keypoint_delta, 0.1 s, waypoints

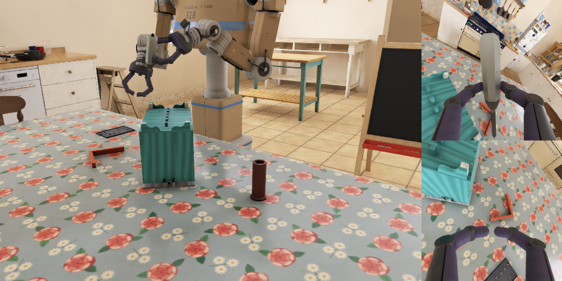R -298 284 1334, -18 82 -55, -94 -30 -15, 7, tips 0 -12 130, 0 11 130. L -190 113 1147, -77 31 -56, -62 -60 51, 23, tips 0 20 145, 0 -20 146. Base. Camera 494, 0 33 94, 100 1 0

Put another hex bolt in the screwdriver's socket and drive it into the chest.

R451544545509520539517525536t500500500i500500500 L544521496489465514463440518t500474489i500540476 B500500500
